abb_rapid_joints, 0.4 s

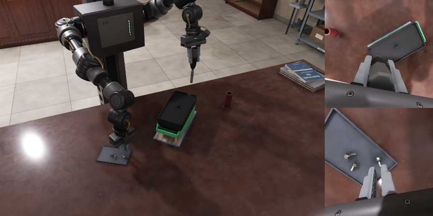R joints 87 6 -121 29 -71 25 105, 685 -255 35, 0 1 -100, -22 98 1, 10. L joints 128 19 -115 84 -73 25 -33, 617 181 351, 23 -4 -97, -13 -99 0, 29. Torso joints 683. Base. Camera 1420 -508 922, -65 41 -64, 54 84 0
T_ROB_R: MoveAbsJ [86.7,6.4,-120.9,28.9,-70.5,25.4,105.4], vmax, fine, tool0;
T_ROB_R: g_MoveTo 10.3;
T_ROB_L: MoveAbsJ [127.5,18.6,-115.5,84.2,-73.0,25.0,-32.9], vmax, fine, tool0;
T_ROB_L: g_MoveTo 29.0;
Set_torso [683.1];
Set_base [0.0,0.0,0.0];

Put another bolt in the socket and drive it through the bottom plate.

T_ROB_R: MoveAbsJ [86.5,9.4,-116.7,35.4,-70.0,19.6,106.1], vmax, fine, tool0;
T_ROB_L: MoveAbsJ [127.6,18.6,-115.4,84.2,-73.1,25.1,-32.9], vmax, fine, tool0;
T_ROB_L: g_MoveTo 0.0;
Set_base [0.2,0.0,0.0];
